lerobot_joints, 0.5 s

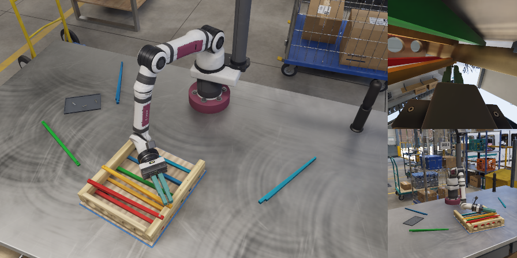R joints 17 69 96 88 91 -15, 543 60 839, 69 71 -12, -72 70 -3, 6. Camera 1027 354 1741, -63 -26 -73, -36 93 -2
{"j1.pos": 17.0, "j2.pos": 68.5, "j3.pos": 96.4, "j4.pos": 88.3, "j5.pos": 91.0, "j6.pos": -14.9, "grip.pos": 8}

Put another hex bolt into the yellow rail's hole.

{"j1.pos": 16.9, "j2.pos": 69.0, "j3.pos": 96.1, "j4.pos": 88.4, "j5.pos": 91.1, "j6.pos": -15.0, "grip.pos": 0}
